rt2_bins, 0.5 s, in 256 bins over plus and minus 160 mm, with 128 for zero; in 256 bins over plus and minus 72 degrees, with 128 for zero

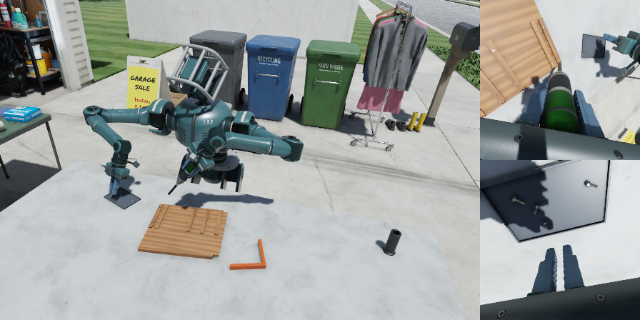R 395 -293 61, 39 -12 -91, 33 94 2, 10. L 388 76 243, 0 -57 -82, -47 -72 51, 35. Base. Camera 1360 533 930, -83 -21 -51, -27 96 4

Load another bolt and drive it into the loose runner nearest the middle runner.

0 128 117 114 126 128 129 232 128 128 128 128 128 128 255 128 128 128
